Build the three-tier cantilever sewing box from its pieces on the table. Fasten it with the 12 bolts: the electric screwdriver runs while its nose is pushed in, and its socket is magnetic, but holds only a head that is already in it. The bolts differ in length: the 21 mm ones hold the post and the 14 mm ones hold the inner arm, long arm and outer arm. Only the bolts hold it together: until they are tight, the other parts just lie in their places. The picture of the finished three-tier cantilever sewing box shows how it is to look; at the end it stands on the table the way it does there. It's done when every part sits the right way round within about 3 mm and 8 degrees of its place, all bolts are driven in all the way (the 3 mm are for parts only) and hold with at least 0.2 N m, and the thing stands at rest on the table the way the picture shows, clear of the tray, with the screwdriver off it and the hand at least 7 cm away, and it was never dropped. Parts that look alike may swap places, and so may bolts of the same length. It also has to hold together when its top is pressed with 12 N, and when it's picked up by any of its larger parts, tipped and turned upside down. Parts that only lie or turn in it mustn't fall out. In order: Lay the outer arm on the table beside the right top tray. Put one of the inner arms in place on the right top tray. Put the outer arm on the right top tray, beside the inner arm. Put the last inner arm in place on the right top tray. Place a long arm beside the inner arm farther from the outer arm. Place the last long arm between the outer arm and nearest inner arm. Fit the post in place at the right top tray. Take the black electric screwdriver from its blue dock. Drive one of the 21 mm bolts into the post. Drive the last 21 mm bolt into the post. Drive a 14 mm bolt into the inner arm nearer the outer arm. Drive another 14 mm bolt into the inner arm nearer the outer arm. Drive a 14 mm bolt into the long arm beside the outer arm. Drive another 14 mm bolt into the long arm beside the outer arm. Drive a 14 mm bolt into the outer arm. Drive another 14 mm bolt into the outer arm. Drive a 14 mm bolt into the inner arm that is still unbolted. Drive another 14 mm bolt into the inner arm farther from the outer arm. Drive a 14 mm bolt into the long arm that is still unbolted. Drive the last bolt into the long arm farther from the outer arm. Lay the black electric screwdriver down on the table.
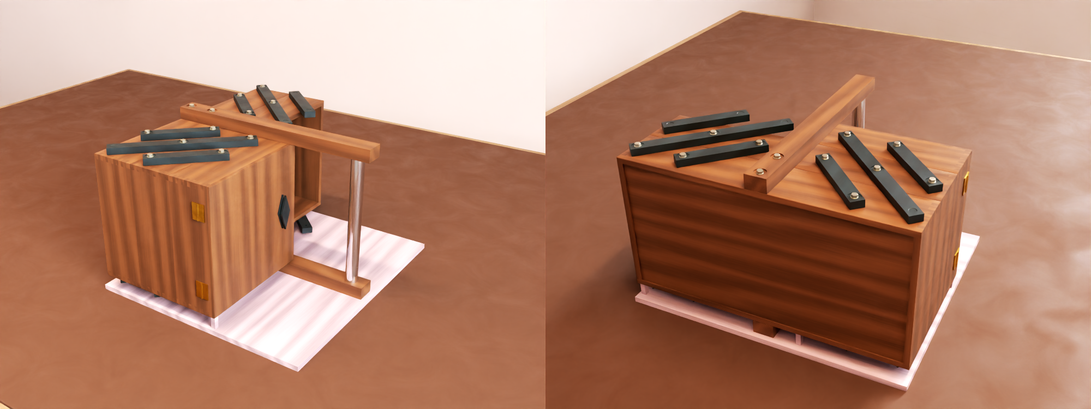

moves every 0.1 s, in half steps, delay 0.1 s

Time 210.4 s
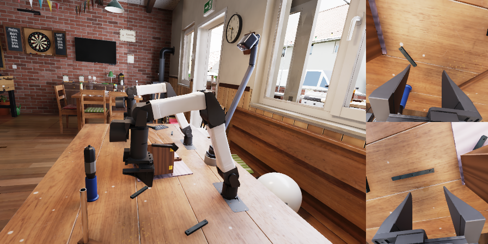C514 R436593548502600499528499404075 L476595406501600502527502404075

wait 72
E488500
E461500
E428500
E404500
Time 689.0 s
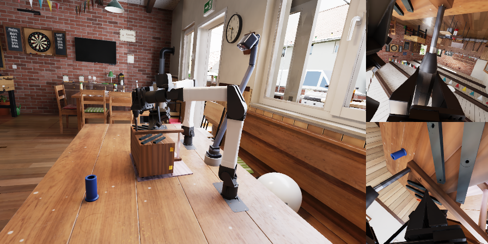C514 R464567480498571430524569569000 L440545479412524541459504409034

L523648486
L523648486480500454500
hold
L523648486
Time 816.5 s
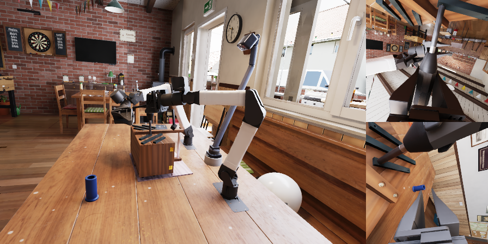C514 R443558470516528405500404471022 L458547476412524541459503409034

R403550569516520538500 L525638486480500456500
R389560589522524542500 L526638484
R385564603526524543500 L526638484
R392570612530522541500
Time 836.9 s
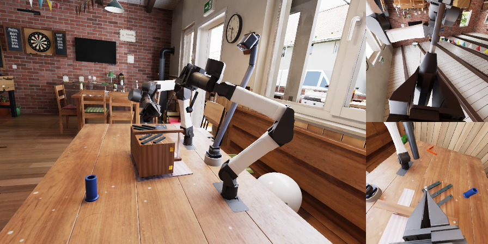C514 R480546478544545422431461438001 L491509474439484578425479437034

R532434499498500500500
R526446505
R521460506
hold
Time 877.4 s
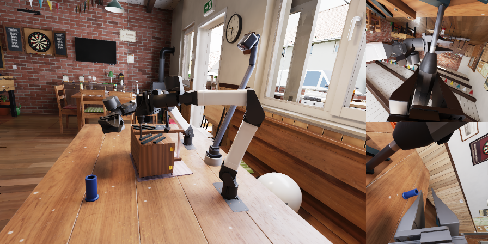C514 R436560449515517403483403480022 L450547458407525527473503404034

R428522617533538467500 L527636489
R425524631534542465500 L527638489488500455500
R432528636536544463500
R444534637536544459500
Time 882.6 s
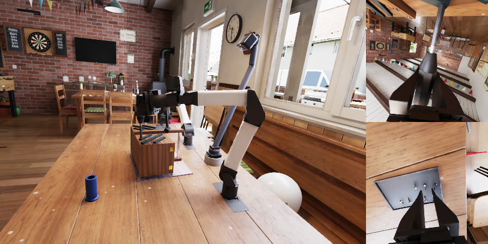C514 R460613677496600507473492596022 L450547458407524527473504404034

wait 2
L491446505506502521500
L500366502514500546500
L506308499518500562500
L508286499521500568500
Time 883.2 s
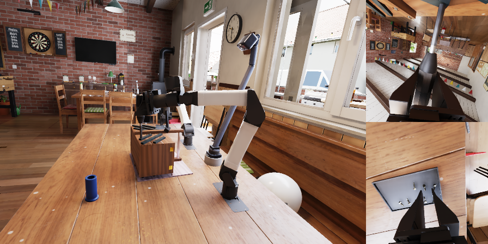C514 R460614678495600507474492596022 L450546458407524527473505404034

L510272497521500572500
L510266497521500574500
L510262497522502577500
hold
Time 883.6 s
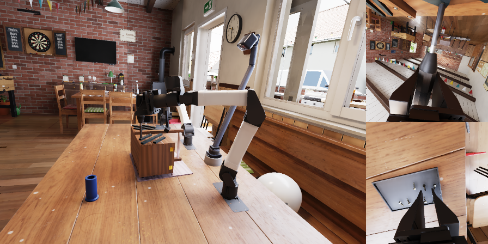C514 R460614678495600507474492596022 L450544458406521527474505404034

hold
L512336499515502554500
L510384501510502537500
L504432502504502520500
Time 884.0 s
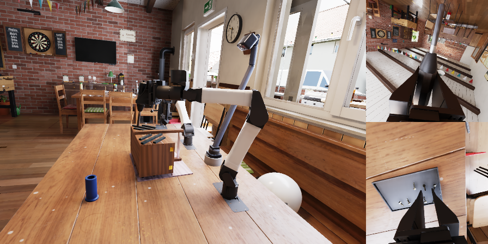C514 R460614678495600507474492596022 L450532458404506527473505404034

L502456502503502512500
L500460502
L500458502503500512500
hold
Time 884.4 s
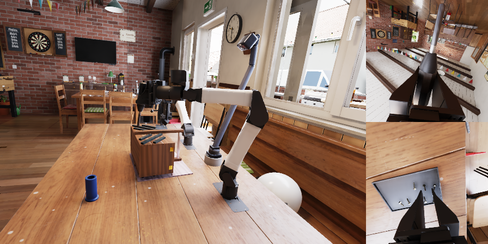C514 R460614678495600507474492596022 L450533458404509527473505404034

hold
hold
hold
hold
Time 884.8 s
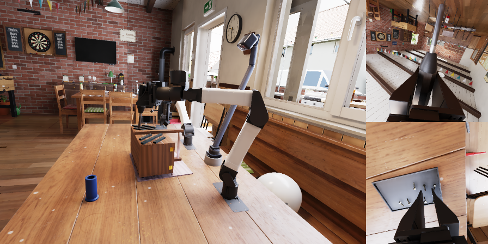C514 R460614678495600507474492596022 L450535458404511527473505404034

hold
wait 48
R502522500496502498490
R496518496496494500500
R493516491494490503500
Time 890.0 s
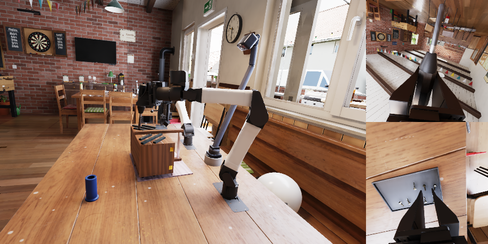C514 R460614678495600507474492596012 L450535458405511527473505404034

R493522489
R495526489492492501500
R495528491
R497532492
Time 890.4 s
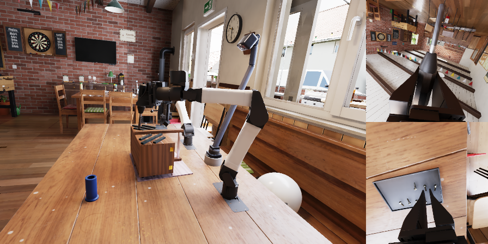C514 R459614677495600506471492596012 L450535458405511527473505404034

R497532492492496499500
R499528492
hold
R499524494494496499495
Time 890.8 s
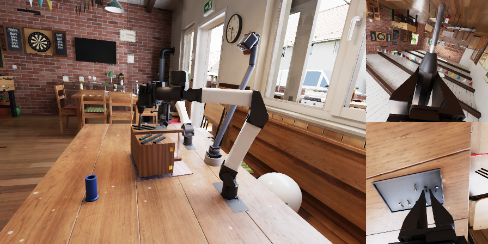C514 R459615677495600505471493596012 L450535458405511527473505404034

hold
hold
hold
hold
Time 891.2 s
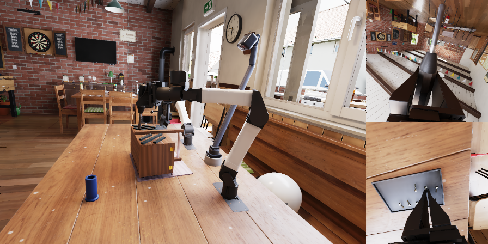C514 R459616677495600505471494595004 L450535458405511527473505404034

hold
R497520494494496501495
hold
hold
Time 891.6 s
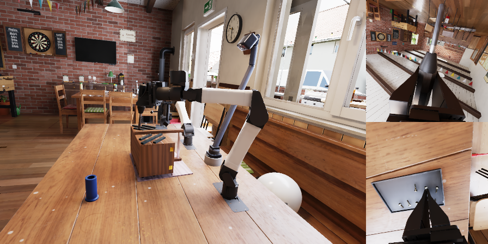C514 R459616677495600505471494595001 L450535458405511527473505404034

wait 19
R498518496 L496434502
R494486495498496502500 L499418506506504523500
R490440495504496504500 L507396515504510524500
R482414480501492506500 L535364528503522532500
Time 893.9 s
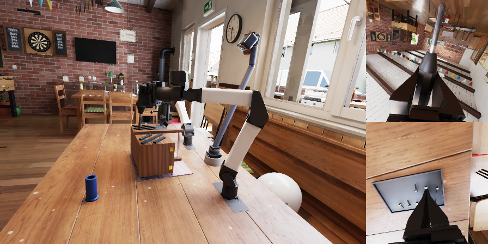C514 R459615676495600504470494595001 L451535458405512528473505404034

R472400459499488508500 L572326543504536545500
R460404422491480507500 L601314556503550555500
R444418378481472506500 L626320565502558560500
R435430351475464506500 L642324564499562566500
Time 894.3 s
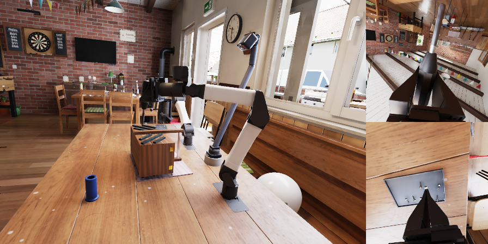C514 R456607671494600502466496594001 L457527463409508541459503409034

R430442334473462507500 L647334561499562570500
R439454327469460505500 L645358555497560568500
R448456332469462505500 L638384550493556566500
R454454341473462507500 L621402540494550560500
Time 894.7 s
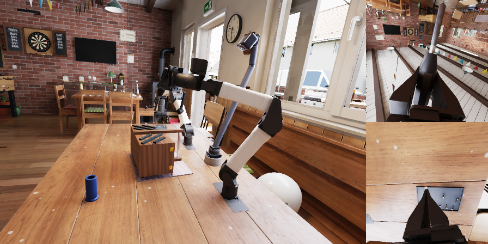C514 R446602650493599489450506587001 L475513469422491562438492422034

R455450343475462510500 L603410532496542558500
R458448341477462510500 L588414523499532552500
R460448339477462512500 L575416516501524550500
R464448338477460512500 L563418510503518547500
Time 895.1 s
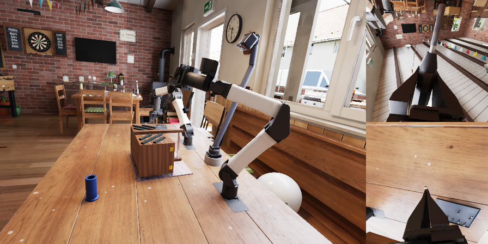C514 R439598630494597478436513576001 L486510473434486574428483433034

R468448336477460514500 L554422505
R476448337479460514500
R480446337478462516500 L532432499507506535500
R484444336478462516500
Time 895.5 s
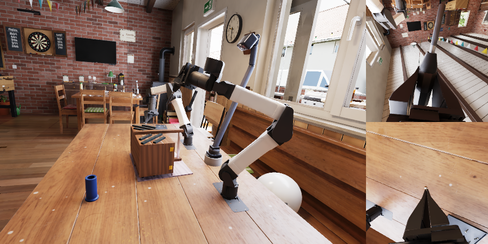C514 R434594609495595469423516562001 L490508474439483577426479436034

R488442334478462518500
R488444336478462520500
R488446340480460524500
R491446344479460526500
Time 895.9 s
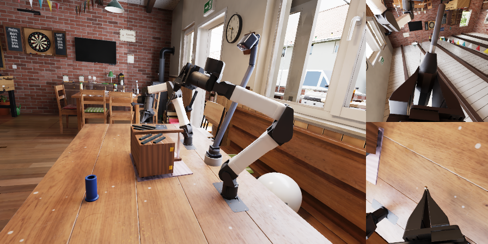C514 R431588587496592460412515545001 L490508474439483578425478437034

R497444347479460528500
R503442348477460528500
R507442346477460528500
R513440347475460528500
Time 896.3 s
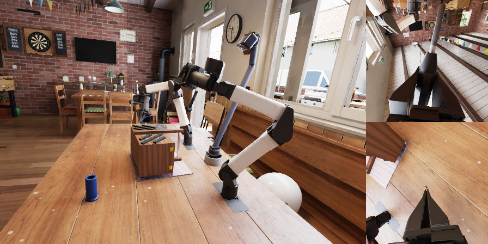C514 R431582566496588452404511527001 L490508474439483578425478437034

R519442349473460525500
R527442350471460525500
R533442353469460525500
R543440352467460525500
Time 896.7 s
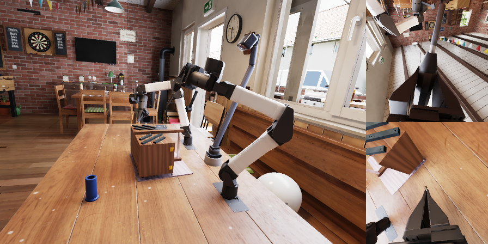C514 R434576545500582443400504507001 L490508474439483578425478437034

R549436354467458525500
R555432357466460523500
R558428361466462519500
R564428366464462517500
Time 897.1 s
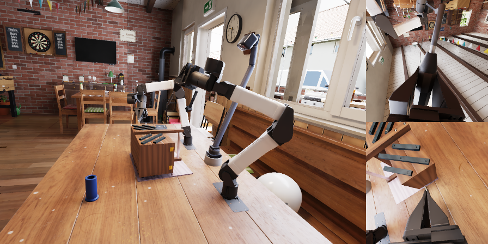C514 R441570525506575434401496487001 L490508474439483578425478437034

R569428370462460514500
R573422375460460518500
R574412379458458522500
R580404383457458524500
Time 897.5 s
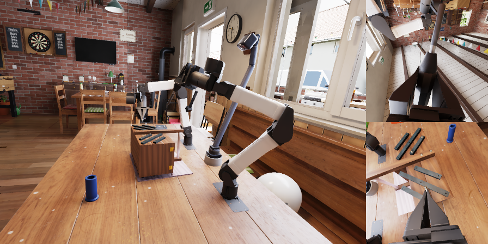C514 R451563507517566426406489468001 L490508474439483578425478437034

R586402388456456522500
R587406390456456518500
R587416392456456514500
R591422399459456510500
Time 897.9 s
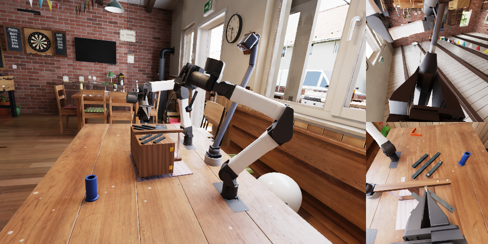C514 R464555492530555422415477452001 L490508474439483578425478437034

R594424405461458508500
R589424416465462507500
R579428430472468503500
R563432452480478504500
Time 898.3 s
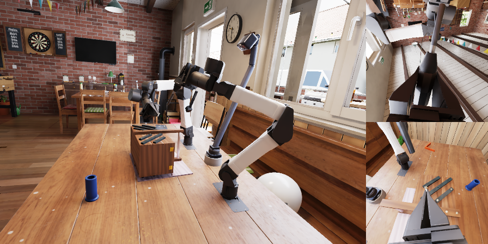C514 R478546480543546422427466440001 L490508474439483578425478437034

R547434477489490505500
R533444491
R522450498498500504500
R518454502
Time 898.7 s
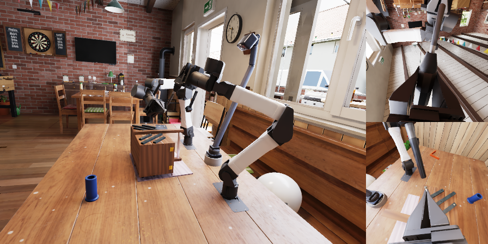C514 R483541477546544423431464438001 L490508474439483578425478437034

R516460504497502506500
hold
hold
hold
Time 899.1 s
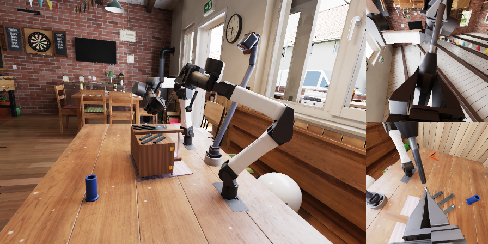C514 R484538477546543422431462438001 L490508474439483578425478437034

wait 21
R508482503498500502500 L515438495507500529500
R508484503494498497500 L503442494508498523500
R508484503492496495500 L496444496508498521500
L494448497
R510480503 L492452499506498519500
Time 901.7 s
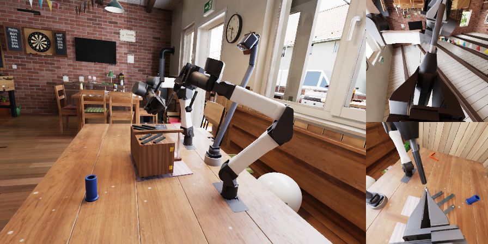C514 R484538477546543422431462438001 L490509474439484578425479437034

R514474503490494495500 L494456497506498517500
R516470504488494495500 L496458496506498517500
R518466504486492495500 L496462496507496515500
R520464506 L496464496505496513500
hold
L496464496
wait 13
R518466506
R515464508484492496500 L497466494
R515464508484492498500 L499468494
R521460506482490498500 L497470494503496512500
R524460504 L497474494503496510500
R518462504486494497500 L495478493
R512464505490498497500 L492482495503496508500
R510464505 L492486495501496506500
R511460507486496497500 L490488495
R515454510480492500500
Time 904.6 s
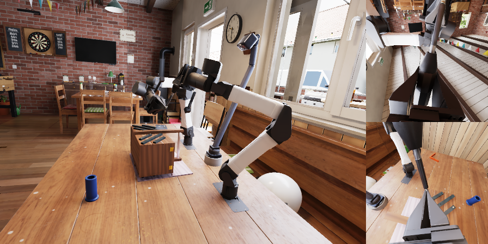C514 R484537477547542422431463439001 L488510475439486578425479437034

R519450512476488500500
R521448512476488502500
R521450512
R515456510482492500500
R509462507486496499500
R509462507488498499500
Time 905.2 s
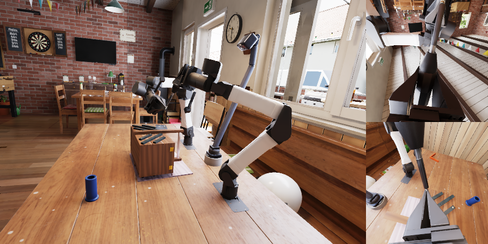C514 R484537477546542422431461439001 L488511475439486578425479437034

R511460509486496499500
R515456512480492500500
R517450514476490502500
R519450516474488503500
R517452514476488504500
R513458511482494502500
R511462507488496499500
R514462503490498495500
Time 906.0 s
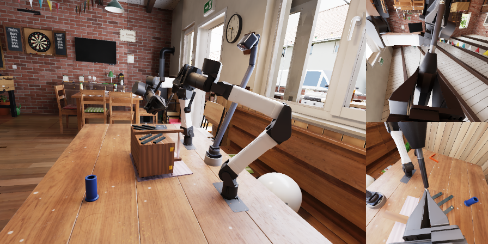C514 R484537477546541422433459439001 L488511475439486578425479437034

R520460502490496495500
R526454505484492494500
R529450507480488496500
R529448507
R530450505480488496500
R526456503486492495500
R522462502490494495500
R516464504488496499500
R514464505488496501500
R511464507
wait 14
R516464506 L492484495
R518466502491496493500 L497474494503496510500
R520466498493496489500 L499468494505496513500
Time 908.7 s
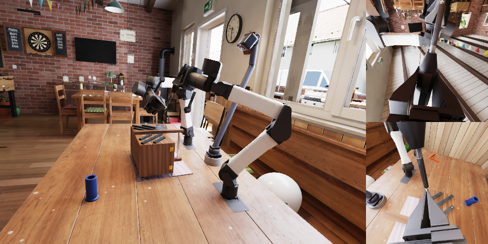C514 R484537477546541422432460438001 L488511475439486578425479437034

R524464498491494491500 L497470494
R524462500489492493500 L497474494503496510500
R520458504489494493500 L495478493
R518456506489496491500 L493482493501496508500
R518452506487496489500 L493486493501496506500
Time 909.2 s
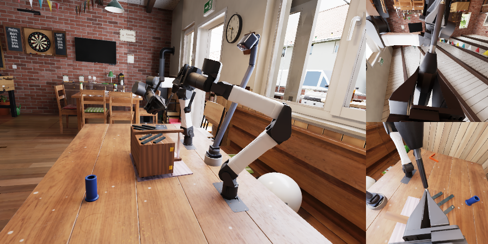C514 R484537477547541422431462439001 L488510475439486578425479437034

R518452506487494491500 L493488493
R519452508482492496500
R521454510480490502500 L492488495
R521454510478488504500
R519454512
R517454510480492500500
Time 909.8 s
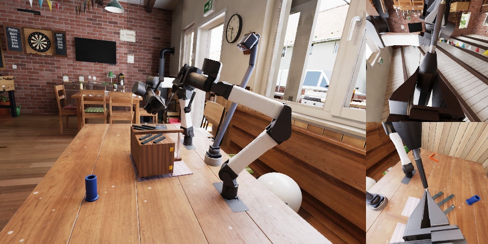C514 R484537477546541422431462439001 L488510475439486578425479437034

R515452510484494494500
hold
R515454510484494494500
R517454512482492500500
R517454512480490504500
R519454512478490504500
